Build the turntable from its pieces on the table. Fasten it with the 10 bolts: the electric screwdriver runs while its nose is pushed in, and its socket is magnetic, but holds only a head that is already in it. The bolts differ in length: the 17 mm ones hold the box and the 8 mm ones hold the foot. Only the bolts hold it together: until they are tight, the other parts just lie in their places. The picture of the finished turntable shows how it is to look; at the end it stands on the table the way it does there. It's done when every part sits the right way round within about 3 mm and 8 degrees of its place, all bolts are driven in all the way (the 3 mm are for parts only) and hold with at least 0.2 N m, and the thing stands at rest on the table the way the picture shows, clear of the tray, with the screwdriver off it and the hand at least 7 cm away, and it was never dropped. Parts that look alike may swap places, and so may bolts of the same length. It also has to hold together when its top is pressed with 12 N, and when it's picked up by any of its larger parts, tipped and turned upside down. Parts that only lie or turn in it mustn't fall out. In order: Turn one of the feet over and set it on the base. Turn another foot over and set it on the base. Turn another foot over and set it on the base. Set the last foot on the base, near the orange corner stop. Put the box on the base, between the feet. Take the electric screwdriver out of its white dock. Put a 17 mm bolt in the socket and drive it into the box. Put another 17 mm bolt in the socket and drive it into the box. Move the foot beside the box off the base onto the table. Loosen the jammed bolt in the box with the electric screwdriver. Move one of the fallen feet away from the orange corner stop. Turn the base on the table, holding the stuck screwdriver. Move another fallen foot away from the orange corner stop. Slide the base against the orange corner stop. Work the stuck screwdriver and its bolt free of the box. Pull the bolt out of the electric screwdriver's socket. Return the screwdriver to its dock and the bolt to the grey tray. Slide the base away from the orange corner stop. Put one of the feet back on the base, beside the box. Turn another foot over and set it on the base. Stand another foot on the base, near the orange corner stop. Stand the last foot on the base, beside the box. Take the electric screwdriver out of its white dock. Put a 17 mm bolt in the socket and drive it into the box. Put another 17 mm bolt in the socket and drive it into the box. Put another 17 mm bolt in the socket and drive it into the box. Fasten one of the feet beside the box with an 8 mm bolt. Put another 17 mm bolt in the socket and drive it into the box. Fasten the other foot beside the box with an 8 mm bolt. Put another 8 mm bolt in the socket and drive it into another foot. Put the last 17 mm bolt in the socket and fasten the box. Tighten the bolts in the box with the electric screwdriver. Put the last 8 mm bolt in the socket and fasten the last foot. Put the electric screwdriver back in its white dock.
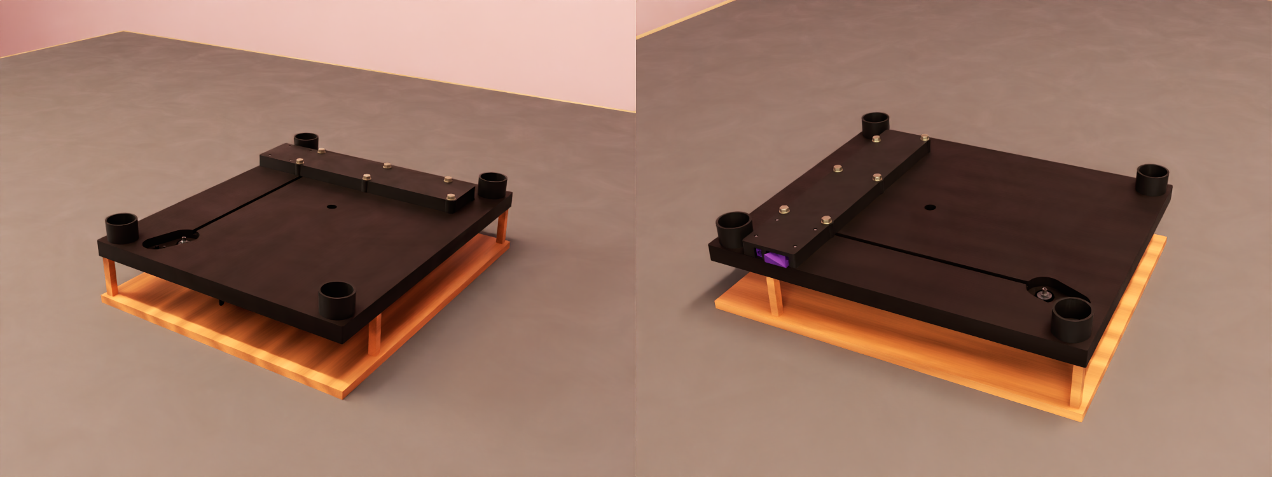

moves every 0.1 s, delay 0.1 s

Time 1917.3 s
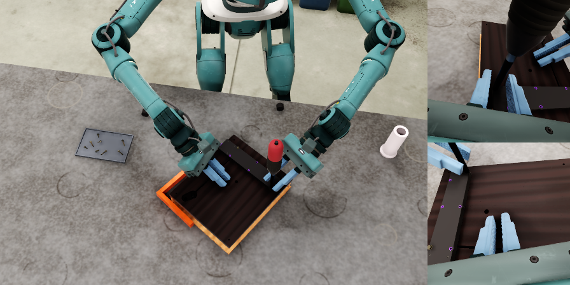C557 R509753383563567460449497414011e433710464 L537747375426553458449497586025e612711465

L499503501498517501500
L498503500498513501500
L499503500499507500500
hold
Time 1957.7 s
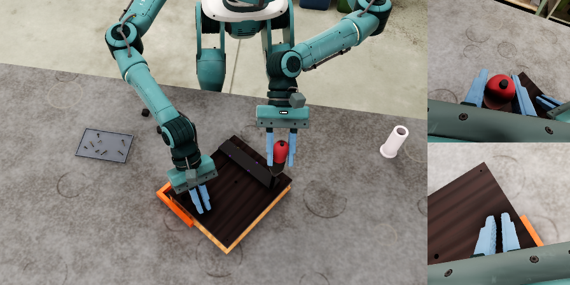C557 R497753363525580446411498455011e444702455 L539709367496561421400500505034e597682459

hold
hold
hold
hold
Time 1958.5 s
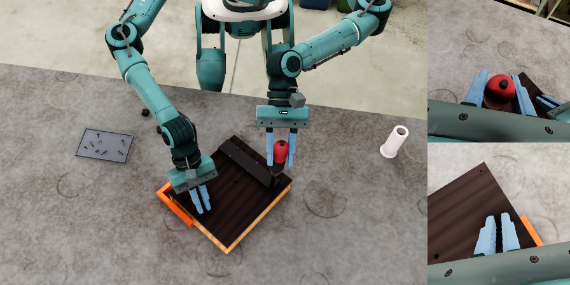C557 R497753363525580446411498455011e444702455 L539709367496561421400500505034e597682459

hold
hold
hold
hold
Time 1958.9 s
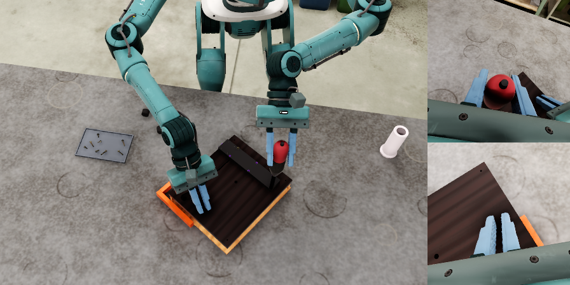C557 R497753363525580446411498455011e444702455 L539709367496561421400500505034e597682459

hold
hold
hold
hold
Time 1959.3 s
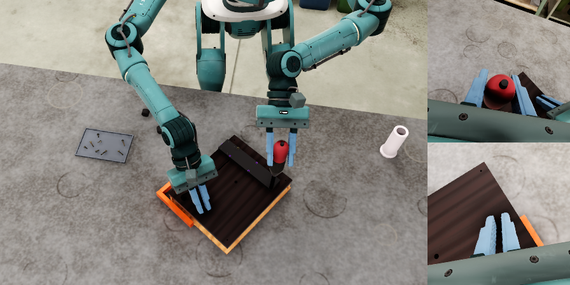C557 R497753363525580446411498455011e444702455 L539709367496561421400500505034e597682459

hold
R496527500
L512503498
R496528500 L513503498
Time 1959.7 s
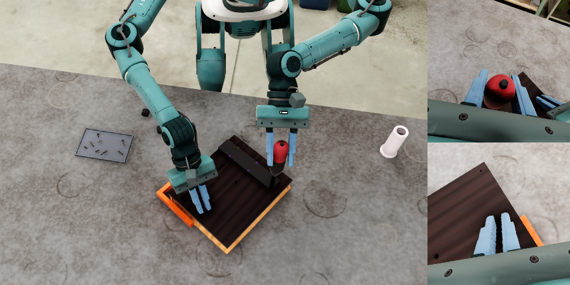C557 R497753363525580446411498455011e444702455 L539709367496561421400500505034e597682459

R496529500 L514502498
R495530500 L514502498
hold
hold
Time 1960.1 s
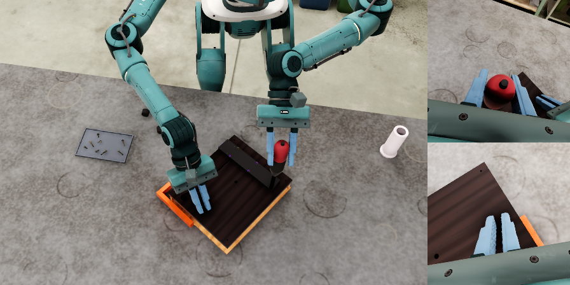C557 R497753363526580446411499455011e444702455 L539709367496561421400500505034e598682459

hold
hold
hold
hold
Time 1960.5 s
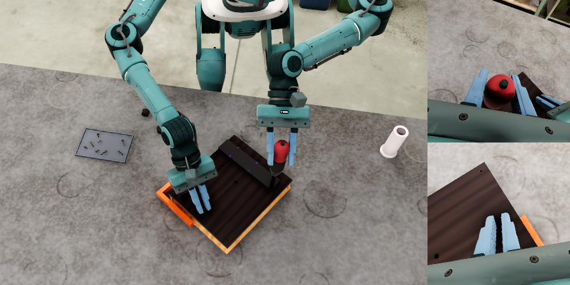C557 R497753363526580446411499455011e444702455 L539709367496561421400500505034e598682459

hold
hold
hold
hold
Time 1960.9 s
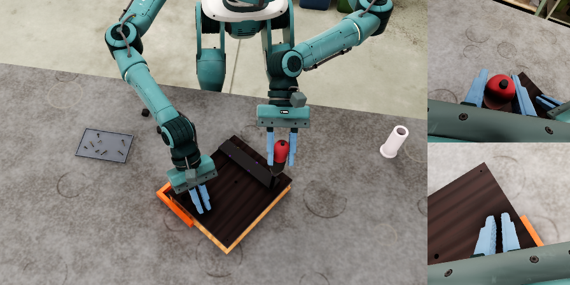C557 R497753363526580446411499455011e444702455 L539709367496561421400500505034e598682459

hold
hold
hold
hold
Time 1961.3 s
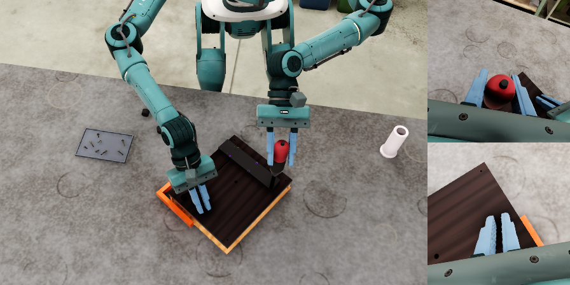C557 R497753363526580446411499455011e444702455 L539709367496561421400500505034e598682459

hold
hold
hold
hold
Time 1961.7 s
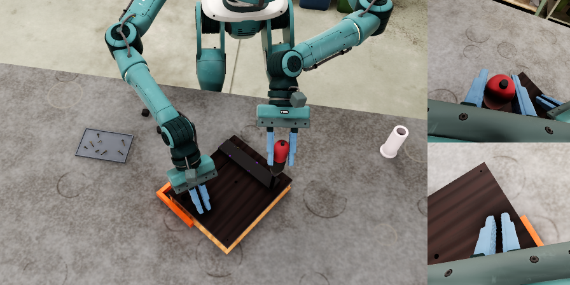C557 R497753363526580446411499455011e444702455 L539709367496561421400500505034e598682459

hold
hold
hold
hold
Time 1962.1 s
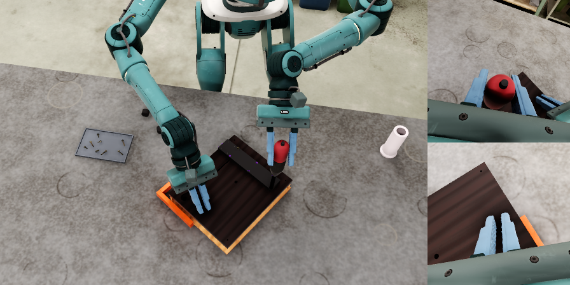C557 R497753363526580446411499455011e444702455 L539709367496561421400500505034e598682459

L515502498
L516502498501498501500
L517503498
R494530500 L517503498501498501500
